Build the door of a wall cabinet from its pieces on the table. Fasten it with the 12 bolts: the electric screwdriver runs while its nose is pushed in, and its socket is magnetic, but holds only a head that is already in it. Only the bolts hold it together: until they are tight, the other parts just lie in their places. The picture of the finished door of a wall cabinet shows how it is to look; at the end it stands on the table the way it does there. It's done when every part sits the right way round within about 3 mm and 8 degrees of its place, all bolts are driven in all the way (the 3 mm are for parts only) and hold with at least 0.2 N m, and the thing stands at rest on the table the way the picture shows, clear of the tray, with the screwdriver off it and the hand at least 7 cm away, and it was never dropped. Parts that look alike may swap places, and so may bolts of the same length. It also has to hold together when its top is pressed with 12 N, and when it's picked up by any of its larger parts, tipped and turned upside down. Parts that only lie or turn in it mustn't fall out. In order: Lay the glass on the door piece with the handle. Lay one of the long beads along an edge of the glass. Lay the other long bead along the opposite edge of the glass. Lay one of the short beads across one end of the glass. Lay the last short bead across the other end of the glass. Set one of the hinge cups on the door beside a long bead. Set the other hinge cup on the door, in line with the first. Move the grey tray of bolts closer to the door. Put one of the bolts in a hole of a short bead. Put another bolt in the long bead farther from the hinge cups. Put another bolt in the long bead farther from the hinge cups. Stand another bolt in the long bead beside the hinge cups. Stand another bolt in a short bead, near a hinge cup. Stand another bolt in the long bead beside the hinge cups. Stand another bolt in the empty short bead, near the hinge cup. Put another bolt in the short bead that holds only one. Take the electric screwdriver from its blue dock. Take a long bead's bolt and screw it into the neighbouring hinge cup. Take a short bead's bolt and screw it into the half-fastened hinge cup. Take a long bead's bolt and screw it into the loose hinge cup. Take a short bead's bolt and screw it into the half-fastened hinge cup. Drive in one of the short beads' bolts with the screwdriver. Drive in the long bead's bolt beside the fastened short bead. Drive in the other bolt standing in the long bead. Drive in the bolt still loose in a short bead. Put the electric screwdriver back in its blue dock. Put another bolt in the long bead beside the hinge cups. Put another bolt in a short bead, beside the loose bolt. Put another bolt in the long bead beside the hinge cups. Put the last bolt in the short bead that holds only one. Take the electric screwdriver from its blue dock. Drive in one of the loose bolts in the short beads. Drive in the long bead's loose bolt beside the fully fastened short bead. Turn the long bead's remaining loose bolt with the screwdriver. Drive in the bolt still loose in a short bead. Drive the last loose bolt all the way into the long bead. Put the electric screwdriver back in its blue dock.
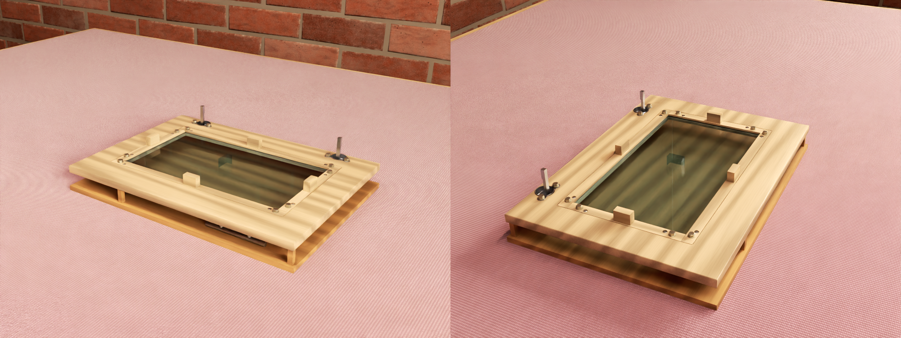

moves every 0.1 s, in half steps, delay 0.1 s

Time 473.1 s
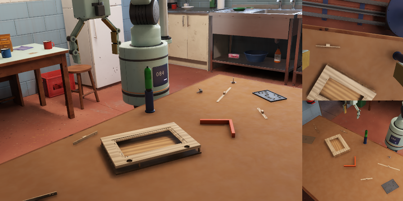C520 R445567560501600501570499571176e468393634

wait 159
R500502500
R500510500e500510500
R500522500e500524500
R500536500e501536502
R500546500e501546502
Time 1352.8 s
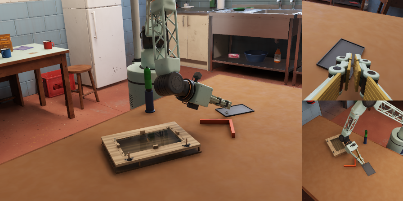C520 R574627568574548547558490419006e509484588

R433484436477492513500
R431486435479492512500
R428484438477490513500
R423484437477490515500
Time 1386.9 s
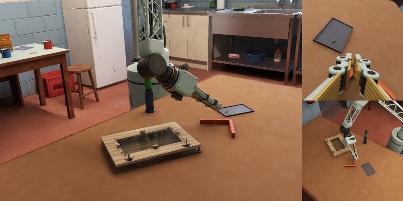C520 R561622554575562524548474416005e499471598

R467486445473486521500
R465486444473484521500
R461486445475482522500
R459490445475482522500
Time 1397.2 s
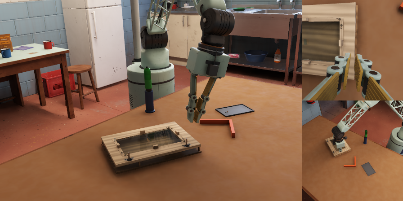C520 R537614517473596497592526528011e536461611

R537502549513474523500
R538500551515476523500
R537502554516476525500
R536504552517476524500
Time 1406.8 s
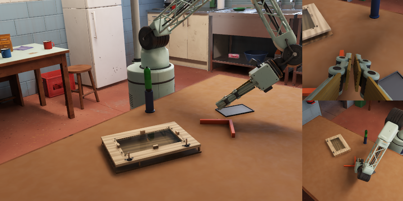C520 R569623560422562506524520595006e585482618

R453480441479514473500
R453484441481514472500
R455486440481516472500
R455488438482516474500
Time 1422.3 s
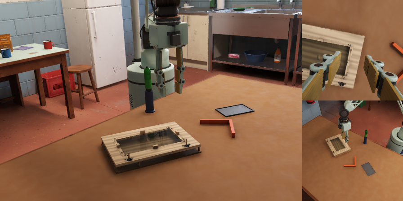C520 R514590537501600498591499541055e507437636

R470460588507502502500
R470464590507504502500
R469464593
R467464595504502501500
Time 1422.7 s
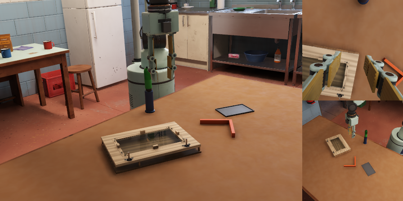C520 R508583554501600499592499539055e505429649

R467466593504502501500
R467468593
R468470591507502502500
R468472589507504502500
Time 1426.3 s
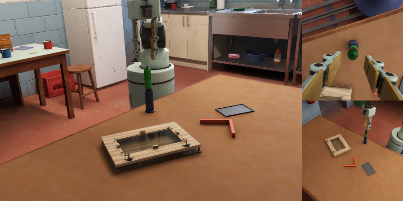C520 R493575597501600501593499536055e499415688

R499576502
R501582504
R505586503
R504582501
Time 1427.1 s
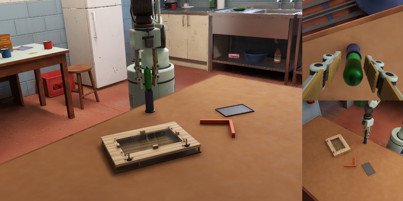C520 R493606597501600501593499536055e497423662

hold
R500500500
hold
R499500498500500500465
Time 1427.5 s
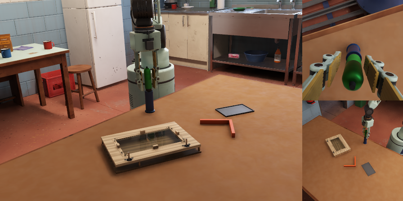C520 R493608597501600501593499536055e497424661

hold
R500500500
hold
hold
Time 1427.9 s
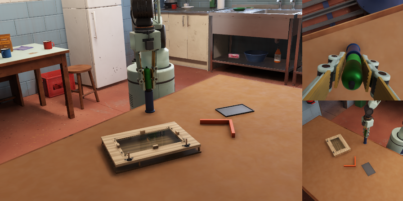C520 R493607597501600501593499536031e497424661

hold
hold
hold
hold
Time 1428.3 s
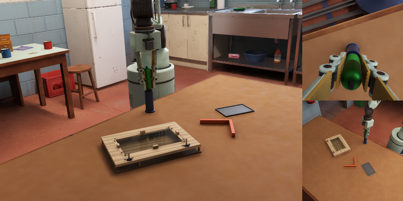C520 R493607597502600501593498535031e497424661

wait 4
R496496499
R494488500
R494470500
R496452499
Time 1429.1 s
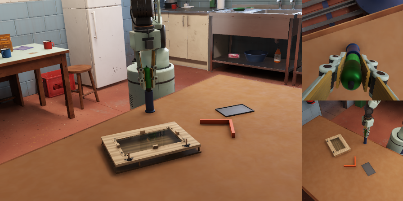C520 R493606598502600501593498535031e497423662

R500434500
R501426498
R501422498
R499422498
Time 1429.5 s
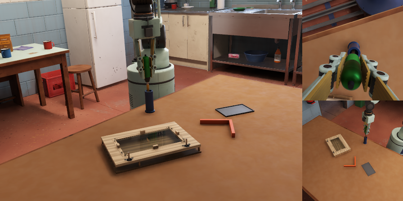C520 R493590597501600500593499536031e499418677

R499430498
R499448498
R499472498
R500490500
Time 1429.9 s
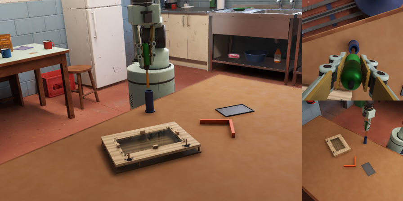C520 R492578597501600501593499536031e499416686

hold
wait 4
B498499500
B491495500
B481489500
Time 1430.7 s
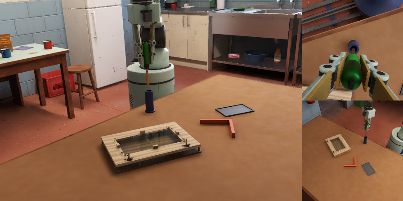C520 R492578597501600501593499536031e499416686

B470483500
B461479499
B453475499
B448472499
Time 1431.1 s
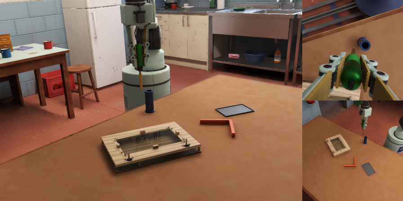C520 R483578587500600500593499536031e490415676

B444469500
B442468500
B442468499
B444469499
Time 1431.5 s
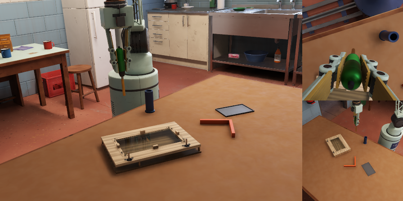C520 R461578566501600501594499535031e466416652

B447471499
B452474500
B460478500
B468482500
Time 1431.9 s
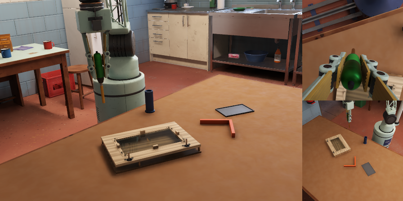C520 R445578549502600501594498535031e452416638

B478488499
B488493500
hold
hold
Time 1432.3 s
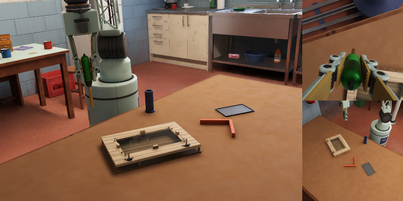C520 R437578541502600501594498535031e444416629

hold
hold
hold
hold
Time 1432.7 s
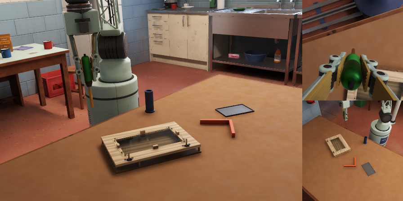C520 R437578541501600501594499535031e444416630

hold
hold
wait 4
R505498494
R511498482498500499500
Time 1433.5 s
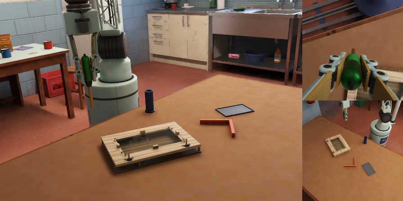C520 R437578541501600501594499535031e444416630

R524504460495500497500
R539514434492500494500
R549522417490500493500
R551524410488500493500
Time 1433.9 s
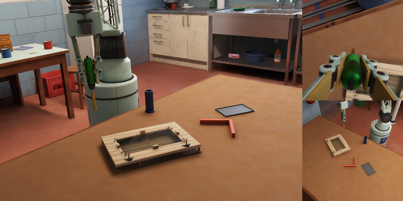C520 R442580533502600498594498535031e445417624

R549526413487500491500
R546528416487500491500
R544526416485500490500
R545522418485500490500
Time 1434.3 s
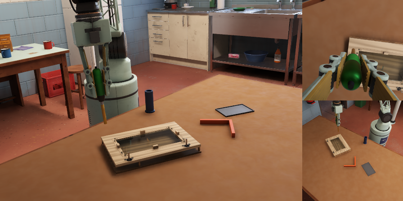C520 R454586512507599492594497535031e448423606

R547520418485500492500
R546526416485500492500
R538528431488500493500
R523524456492500494500
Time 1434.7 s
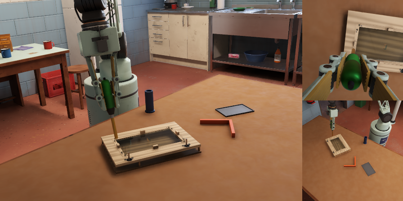C520 R463592494511598484593495536031e451429593

R511512480493500496500
R503502495
hold
hold
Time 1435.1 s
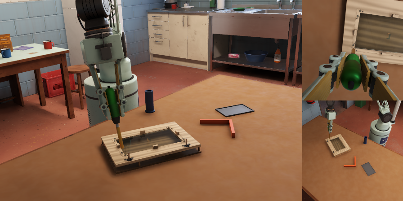C520 R466595490513597481593494536031e451430591

hold
hold
hold
hold
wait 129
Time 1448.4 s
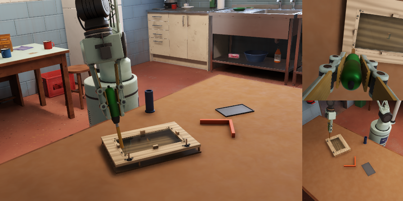C520 R466595490513597480593494536031e451430592

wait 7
R501502502
R499506504
R496510509
R495512512
R496512509
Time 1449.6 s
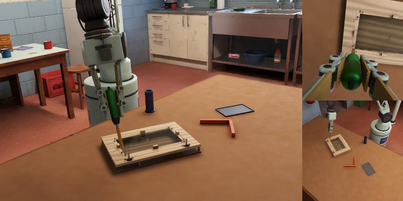C520 R465597491514597480593494536031e450430591

R497508505
R498504501
R500504500
R500506500
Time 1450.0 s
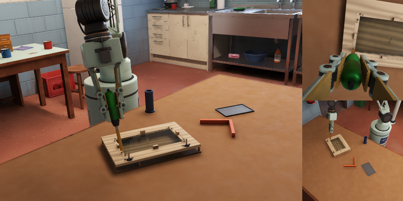C520 R465598492514597480593494536031e450430591

R499506498
R499504498
R500502500
hold
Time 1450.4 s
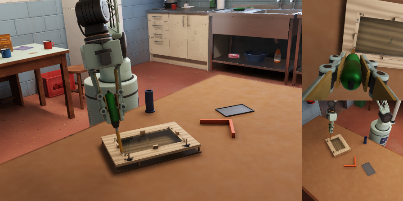C520 R465600492514597481593494536031e450431589

hold
hold
hold
hold
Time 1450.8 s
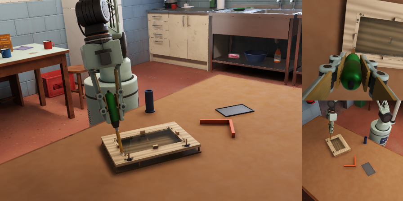C520 R465600492513597480593494536031e450431590

hold
hold
hold
R499502502
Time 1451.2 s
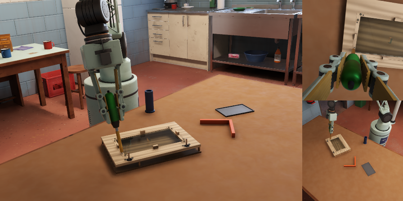C520 R465600492513597480593494536031e450431590

hold
R497502503
hold
R499500502
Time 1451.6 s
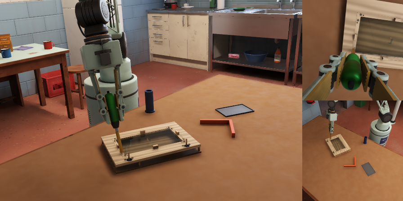C520 R464600492514597480593494536031e450431590

hold
R501500498
R501500498
hold
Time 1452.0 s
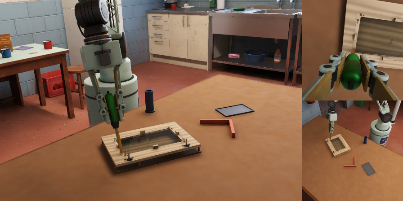C520 R464600492514597480593494536031e450431589

hold
hold
hold
hold
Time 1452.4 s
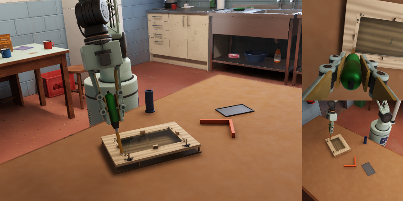C520 R465600492514597480593494536031e450431589

hold
R505500494505500503500
R510500491508500506500
R514498483514500511500
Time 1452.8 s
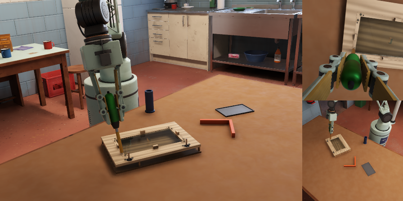C520 R465600492513597481593494536031e450432589

R515498481516500512500
R516500477518500513500
R515500479516500512500
R510504485510500507500
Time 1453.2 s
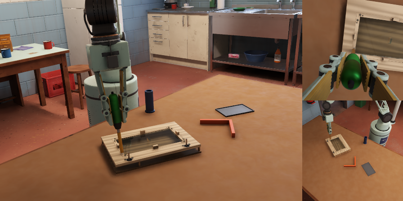C520 R468600487503600496594499535031e457438579

R504504493505500503500
R499506498
R500508500
R500510500498500501500
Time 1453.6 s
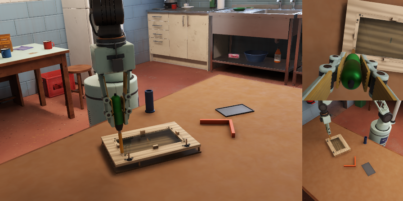C520 R469600485501600500594499535031e458440576

R502508499
hold
R500508500
hold
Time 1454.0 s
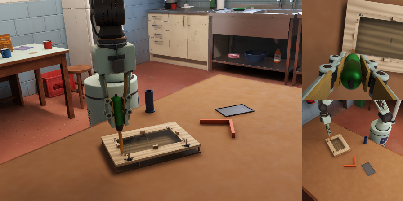C520 R469601485500600500594500535031e458440576

hold
R499508498
hold
hold
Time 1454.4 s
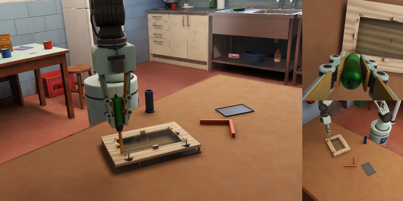C520 R469601485500600500594500535031e458440576

R500508500
R498510501
hold
hold
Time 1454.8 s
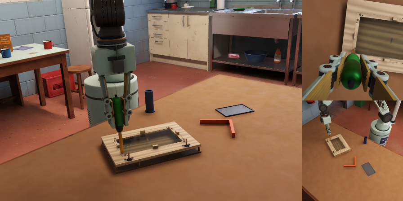C520 R469601485500600500593500535031e458440576

R499508498
hold
R499510498
hold
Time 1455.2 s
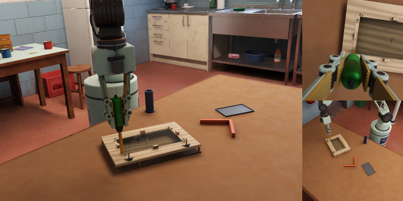C520 R469601485500600500593500535031e458440575

R500510500
hold
hold
hold
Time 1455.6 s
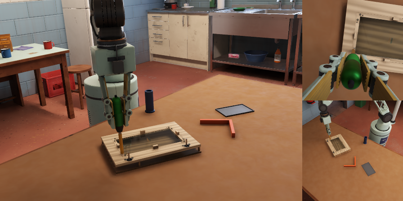C520 R469601485500600500594500535031e458440575

hold
hold
hold
hold
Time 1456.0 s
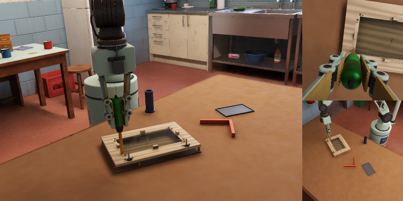C520 R469602485500600500593500535031e458440575

hold
hold
hold
hold
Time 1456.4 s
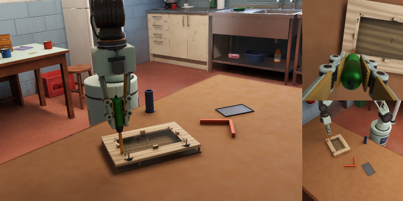C520 R469602485500600500593500536031e458440575

hold
hold
hold
hold
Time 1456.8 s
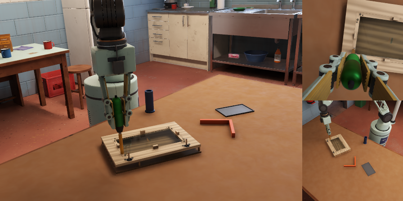C520 R469602485500600500593500536031e458440575

R498500501
R498494501
R498496501
hold
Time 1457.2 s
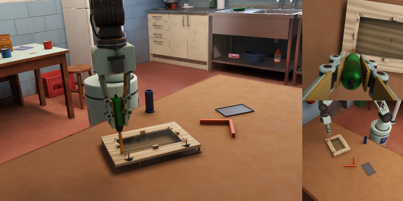C520 R469601485500600500593500536031e458440576

R500498500
R502498499
R501498498
hold
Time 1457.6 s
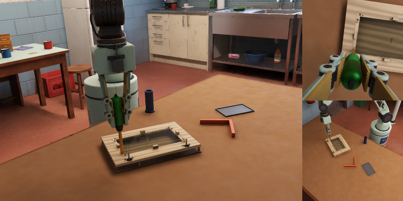C520 R469601485500600499594500535031e458440576

R498496499
hold
hold
R499494498
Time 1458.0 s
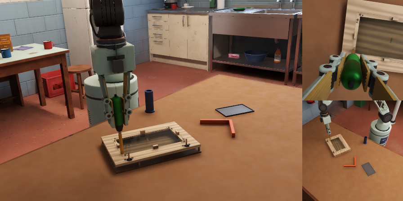C520 R469601485501600500593499535031e458440576

hold
hold
R500496500
hold
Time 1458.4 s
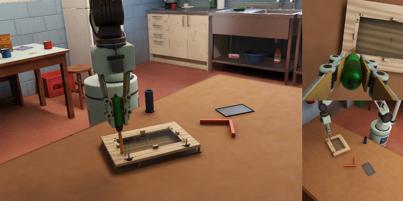C520 R469601485501600500593499535031e458440576

hold
hold
hold
R500504500
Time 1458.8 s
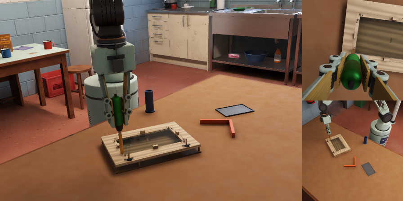C520 R469600485500600500594500535031e458439576

R499506502
R499506502
R499504504
R501504502
